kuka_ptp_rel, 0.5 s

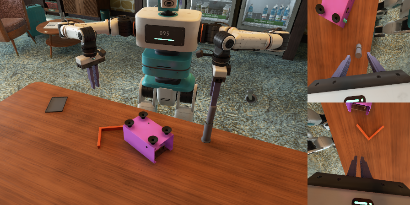R joints 86 69 -74 122 -85 102 -7, 372 -300 215, 0 0 -100, 87 -49 0, 13. L joints 107 62 -92 115 -77 99 -31, 398 276 253, 0 -1 -100, -100 -9 0, 66. Torso joints 350. Base. Camera 1279 227 837, -79 -19 -59, -24 97 0

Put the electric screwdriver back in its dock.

L: PTP_REL {A1 2.44, A2 -1.07, A3 2.26, A4 -2.18, A5 2.78, A6 3.74, A7 -0.15}
